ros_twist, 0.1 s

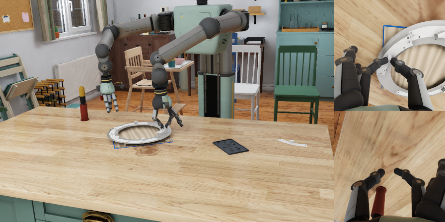R 553 -318 65, 0 0 -100, 56 83 0, 20, tips 0 -20 145, 23 102 129, 0 18 146, -23 101 131. L 642 120 63, -2 5 -100, 73 -68 -5, 3, tips 0 11 144, 23 -78 145, 0 -9 146, -23 -78 145. Base. Camera 1987 1095 622, -78 -56 -28, -57 82 -4

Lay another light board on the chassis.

right_twist: {linear: {x: 0.000, y: 0.000, z: 0.000}, angular: {x: 0.00, y: 0.00, z: 0.00}}
right_gripper: {position: 0.020}
right_thumb: {thumb_x: 0.000, thumb_y: 0.000, thumb_z: 0.000}
right_index: {index_x: 0.000, index_y: 0.000, index_z: 0.000}
right_middle: {middle_x: 0.000, middle_y: 0.000, middle_z: 0.000}
right_ring: {ring_x: 0.000, ring_y: 0.000, ring_z: 0.000}
left_twist: {linear: {x: 0.017, y: 0.008, z: -0.054}, angular: {x: 0.00, y: 0.00, z: 0.00}}
left_gripper: {position: 0.000}
left_thumb: {thumb_x: 0.000, thumb_y: 0.000, thumb_z: 0.000}
left_index: {index_x: 0.000, index_y: 0.000, index_z: 0.000}
left_middle: {middle_x: 0.000, middle_y: 0.000, middle_z: 0.000}
left_ring: {ring_x: 0.000, ring_y: 0.000, ring_z: 0.000}
cmd_vel: {linear: {x: 0.000, y: 0.000}, angular: {z: 0.00}}
